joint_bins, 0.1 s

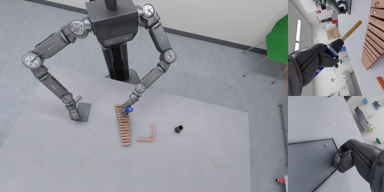R joints 49 78 -103 95 -1 -21 86, 407 -451 2, 1 -13 -99, 100 6 0, 0, tips 15 34 90, 16 45 91, 5 38 55, -8 35 49, -18 34 44. L joints 55 18 -86 85 -13 -15 8, 571 -117 161, 85 -26 -45, 20 96 -17, 0, tips 14 -47 101, 18 -60 104, 4 -33 103, -10 -49 102, -22 -48 90. Torso joints 775. Base. Camera 851 -162 1137, -35 19 -92, 38 92 5

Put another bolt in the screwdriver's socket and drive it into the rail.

130 127 126 133 127 113 124 0 128 128 128 128 128 128 128 128 128 128 128 128 128 128 128 128 128 128 128 128 128 128 0 128 128 128 128 128 128 128 128 128 128 128 128 128 128 128 128 128 128 128
